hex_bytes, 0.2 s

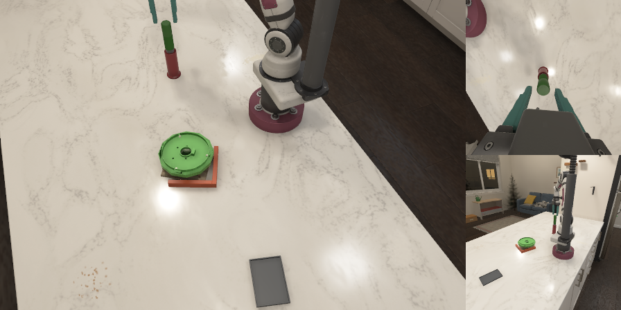R -208 721 1067, 0 100 0, -100 0 -5, 48. Camera 943, -1 80 61, 100 1 0

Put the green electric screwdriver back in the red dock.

80180079D800800800671
